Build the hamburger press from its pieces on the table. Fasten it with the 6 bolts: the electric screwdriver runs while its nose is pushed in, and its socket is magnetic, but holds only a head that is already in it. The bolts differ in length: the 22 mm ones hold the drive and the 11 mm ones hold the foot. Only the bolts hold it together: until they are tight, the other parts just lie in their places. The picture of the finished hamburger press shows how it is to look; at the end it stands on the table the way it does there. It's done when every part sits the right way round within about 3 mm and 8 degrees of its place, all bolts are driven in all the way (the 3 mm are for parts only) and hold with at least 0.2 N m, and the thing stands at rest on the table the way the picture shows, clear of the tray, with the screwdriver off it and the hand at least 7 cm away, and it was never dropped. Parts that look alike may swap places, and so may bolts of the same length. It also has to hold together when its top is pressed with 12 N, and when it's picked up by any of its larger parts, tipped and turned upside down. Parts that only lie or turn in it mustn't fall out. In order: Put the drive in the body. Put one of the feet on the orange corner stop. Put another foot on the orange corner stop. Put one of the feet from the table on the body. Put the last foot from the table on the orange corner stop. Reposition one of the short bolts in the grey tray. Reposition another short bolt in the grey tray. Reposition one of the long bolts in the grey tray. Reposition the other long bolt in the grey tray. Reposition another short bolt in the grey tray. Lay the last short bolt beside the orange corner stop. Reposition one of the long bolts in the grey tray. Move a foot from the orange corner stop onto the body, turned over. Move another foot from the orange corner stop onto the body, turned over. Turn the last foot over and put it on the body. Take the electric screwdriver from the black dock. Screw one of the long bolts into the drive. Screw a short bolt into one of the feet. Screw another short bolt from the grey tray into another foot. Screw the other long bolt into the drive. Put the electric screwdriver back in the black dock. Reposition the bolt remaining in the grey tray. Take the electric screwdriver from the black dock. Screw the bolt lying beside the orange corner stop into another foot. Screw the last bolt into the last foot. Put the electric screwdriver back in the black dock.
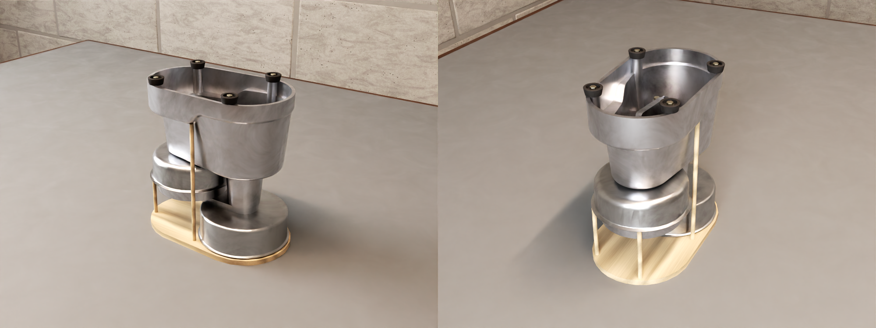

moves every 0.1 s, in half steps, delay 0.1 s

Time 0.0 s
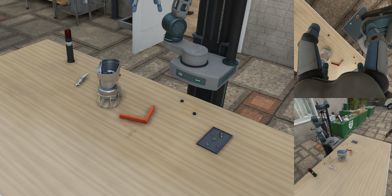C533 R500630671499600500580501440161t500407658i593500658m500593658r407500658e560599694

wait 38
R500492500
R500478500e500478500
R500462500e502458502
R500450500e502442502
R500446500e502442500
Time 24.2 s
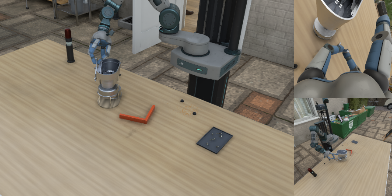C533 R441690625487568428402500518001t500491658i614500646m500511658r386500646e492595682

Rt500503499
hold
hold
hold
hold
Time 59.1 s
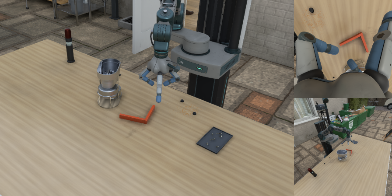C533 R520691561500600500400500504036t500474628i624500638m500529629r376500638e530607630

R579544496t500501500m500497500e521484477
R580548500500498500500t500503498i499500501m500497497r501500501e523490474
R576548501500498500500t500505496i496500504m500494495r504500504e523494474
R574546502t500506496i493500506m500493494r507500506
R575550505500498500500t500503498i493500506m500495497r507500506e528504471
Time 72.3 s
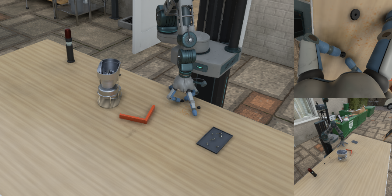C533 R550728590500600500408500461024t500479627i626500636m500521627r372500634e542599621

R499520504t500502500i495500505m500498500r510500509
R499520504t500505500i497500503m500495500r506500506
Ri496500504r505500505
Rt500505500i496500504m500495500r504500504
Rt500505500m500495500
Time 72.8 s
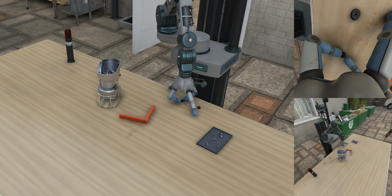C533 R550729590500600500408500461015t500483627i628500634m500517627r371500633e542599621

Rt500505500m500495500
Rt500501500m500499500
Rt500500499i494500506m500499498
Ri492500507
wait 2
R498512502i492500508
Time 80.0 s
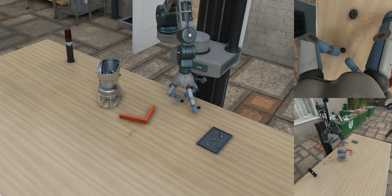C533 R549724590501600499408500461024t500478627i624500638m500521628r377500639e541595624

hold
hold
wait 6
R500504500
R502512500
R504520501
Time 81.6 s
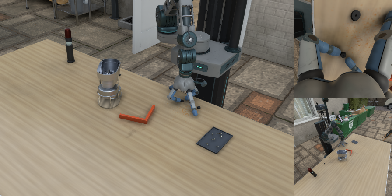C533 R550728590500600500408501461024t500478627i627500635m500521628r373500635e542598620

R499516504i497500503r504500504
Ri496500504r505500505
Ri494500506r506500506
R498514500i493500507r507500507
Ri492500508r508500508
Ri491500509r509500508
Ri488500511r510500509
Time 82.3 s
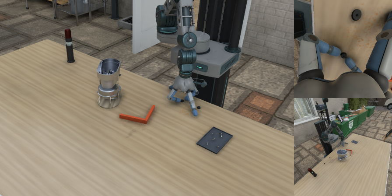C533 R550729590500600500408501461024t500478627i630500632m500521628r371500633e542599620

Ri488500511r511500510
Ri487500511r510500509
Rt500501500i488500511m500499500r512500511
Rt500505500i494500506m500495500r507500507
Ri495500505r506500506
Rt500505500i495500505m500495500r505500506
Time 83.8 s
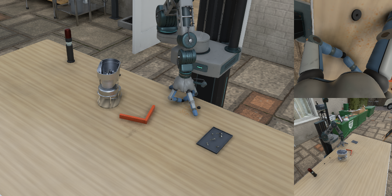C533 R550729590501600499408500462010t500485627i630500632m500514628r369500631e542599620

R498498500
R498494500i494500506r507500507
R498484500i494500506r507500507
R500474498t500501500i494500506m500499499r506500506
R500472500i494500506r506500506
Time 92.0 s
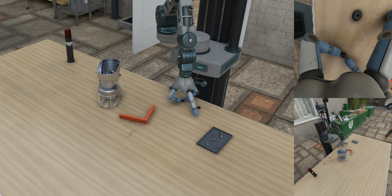C533 R551729590501600499408500462024t500479627i627500634m500522627r370500632e542598620

Ri493500507r509500509
Ri492500507r511500510
Rr512500511
Ri493500507r513500512
Ri491500509
hold
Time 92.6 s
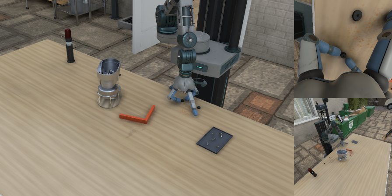C533 R551729590501600499408500462024t500479627i628500634m500522627r371500633e542598620

Rr515500513
R500510500i489500510r516500514
R500508500t500505500i492500508m500495500r512500511
R500508498i495500505r506500506
Rt500505500i496500504m500495500r505500505
Rt500505500m500495500r504500505
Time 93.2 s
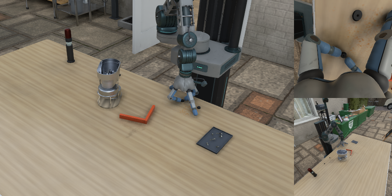C533 R551729590501600499408500462017t500482628i628500635m500519627r372500634e542598620

Rt500505500m500495500
Rt500505500m500495500
Rt500500499m500499499
Rt500500498i494500506m500499498r507500507
Ri493500507
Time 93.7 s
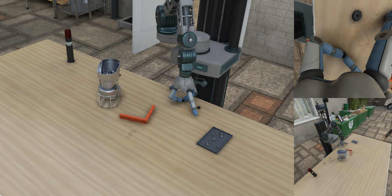C533 R551729590501600499408501462009t500487628i628500635m500514628r371500633e542598620

Rt500502499m500498499
Rt500501500
R498504500
R498500500i493500507
R498496500r507500507
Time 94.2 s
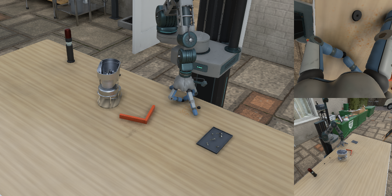C533 R551728590501600499408501462008t500487627i627500635m500514627r372500634e542598620

R498490500i493500507r507500507
R500482498i493500507r507500507
R502476498i494500505r507500507
R502474498
R500476500
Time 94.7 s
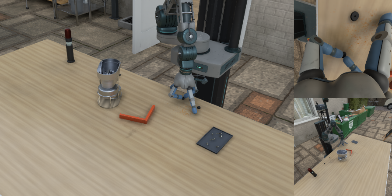C533 R551724590501600500408501461008t500487627i618500643m500514627r381500643e542596622

R500484498i496500503
Ri495500503
R500500500
Ri497500502
hold
hold
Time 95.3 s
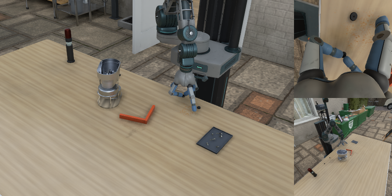C533 R550721590501600500408501461008t500487627i612500647m500514627r383500644e541593624

hold
hold
hold
Rm500498499
hold
hold
Rt500501499
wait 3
R498492498
R495478495m500498498
R480468486
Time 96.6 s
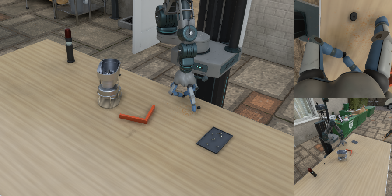C533 R550721590501600500408501461008t500487627i612500648m500513627r383500644e541593625

R457464475500498500500t500501500
R434470464502496500500e465498508
R420480455502496500500
R411490451500496502500t500502499
R410496449500494502500
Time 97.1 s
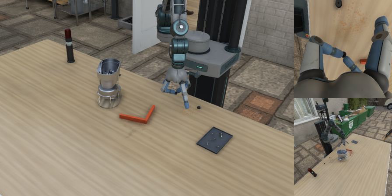C533 R538713583501600500409501459008t500487628i612500648m500513627r383500644e533591627

R413504450
R414514454498496500500
R432528462
R457540475
R482540486
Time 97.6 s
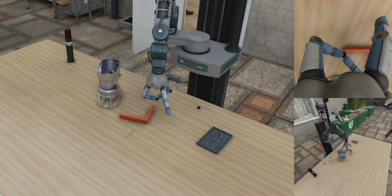C533 R515716571501600500410501455007t500487628i612500648m500514627r383500644e522597618

R495532495
R498518500
hold
hold
Rm500498499
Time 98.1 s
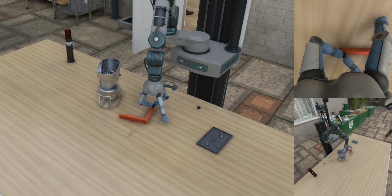C533 R513722569501600500410500455007t500487628i612500648m500514627r383500644e520602614

hold
hold
hold
Rm500498498
hold
R498502498i501500500
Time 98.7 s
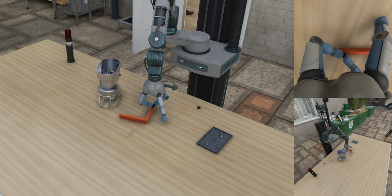C533 R513722569500600500410500455007t500487628i612500648m500514628r383500644e521602614

R498506498t500501499i502500499m500499499r499500499
R498506498i502500498
R498504500i504500497
Ri506500495r498500499
hold
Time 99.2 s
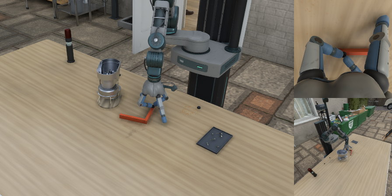C533 R512723569500600500410500456007t500488628i615500646m500514628r382500643e520602613

Rr498500498
Ri502500498
hold
hold
Ri499500501
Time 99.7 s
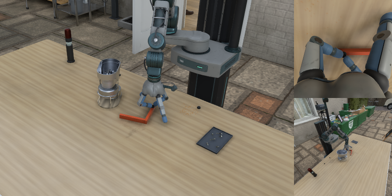C533 R512723569500600500410500456007t500488628i620500642m500514628r380500642e520602613

hold
Ri499500501
Rt500500499i500500499m500499500
Rt500498500i501500499m500502500
Rt500497500m500503500
hold
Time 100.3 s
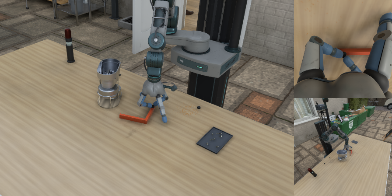C533 R512723569500600500410500456008t500487627i619500642m500514628r380500641e520602613

Rt500498500i502500499r499500499
Ri502500498r497500498
Rt500499500i503500498r497500497
Ri502500498
hold
Ri501500499r499500499
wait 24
R500490500
R502476500t500496500m500503500
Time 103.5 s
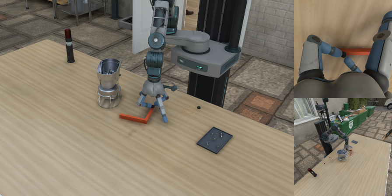C533 R512723569500600500410500456014t500484628i624500639m500517628r376500638e520602613

R511464502500498500500t500495500m500505500
R526458504500494500500e518478525
R555462506502484500500
R582472510500472500500
R599488512500462500500
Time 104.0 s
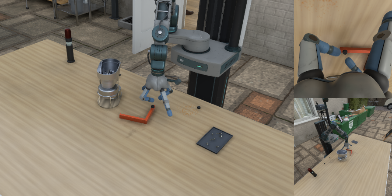C533 R518715570500600500413500451024t500479628i624500639m500521628r376500638e524597618

R604496513500456500500
R604504513502452500500
R603508511502450500500
R603512511500452500500e550506493
R604518513500458498500
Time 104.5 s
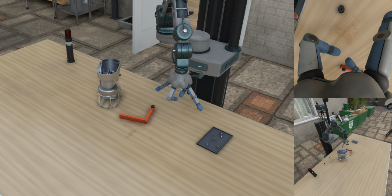C533 R545714573500600500439500420024t500479628i624500639m500522628r376500638e537594618

R592526516500468498500
R577534513500478500500
R551538509500488500500
R525534502
R506520501
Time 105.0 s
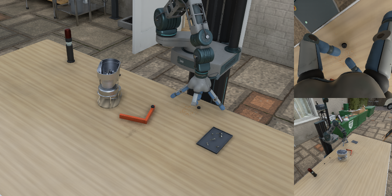C533 R567721576500600500463500407024t500479628i624500639m500522628r376500638e549598614

hold
hold
hold
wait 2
R500500500500498500500
hold
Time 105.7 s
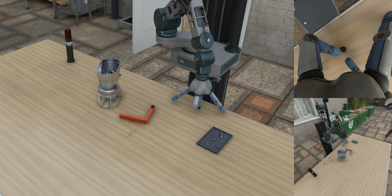C533 R567724576500600500462500407024t500479628i624500639m500522628r376500638e550599612

hold
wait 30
R500498500
R504488501500498500500
R506484501500494500500
R506500499500494500500
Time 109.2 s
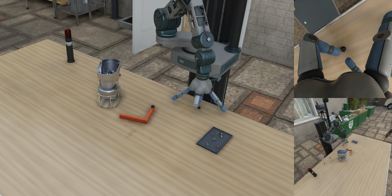C533 R568722576500600500464500407024t500479628i624500639m500522628r376500638e550599613

R506518499500494500500
R504516499
hold
hold
hold
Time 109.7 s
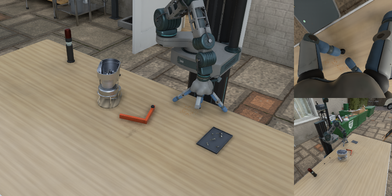C533 R569724576500600500468500405024t500479628i624500639m500522628r376500638e551599612

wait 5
R500504500
R498512502
R499518504
R498520502
R498520500
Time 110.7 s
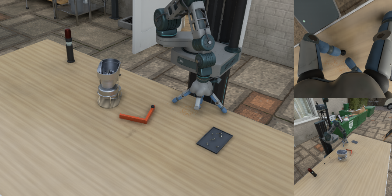C533 R569727576500600500467500405024t500479628i624500639m500522628r376500638e551601611

R498520500r499500499
R498522502i499500501
hold
R497518503i497500503r503500503
Rr505500505
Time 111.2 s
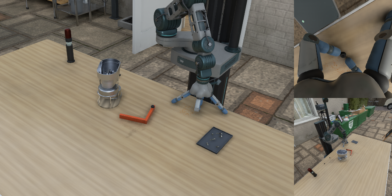C533 R569729576500600499468500405024t500479628i627500635m500522628r371500633e552602610

Ri495500504r506500506
Ri495500505r508500507
Rr509500508
Rr509500509
Ri493500507r507500507
Ri491500508r508500508
Rt500505500i494500505m500495500r507500507
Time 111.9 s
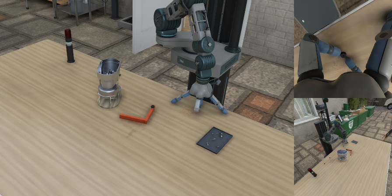C533 R569729576500600499468500405024t500479628i628500634m500522628r371500633e552602610

Ri496500504r505500505
Rt500505500m500495500
Rt500505500m500495500
Rt500505500m500495500
Rt500505500m500495500
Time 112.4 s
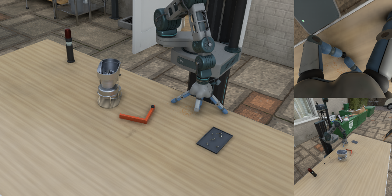C533 R568729576500600500467500405012t500485628i629500633m500516628r371500633e552602609

Rt500500499m500499499
Rt500500498i494500506m500498497r507500507
hold
Rt500501499m500498498
R498514502
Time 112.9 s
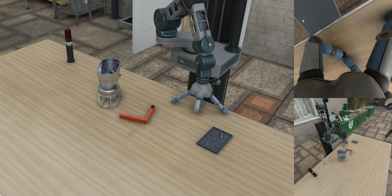C533 R568729576500600500467500405008t500487627i629500633m500514626r371500633e552602609

R498508502
R500502502
R500498502r507500507
R500490502i494500506r507500507
R500480500i494500506r507500507
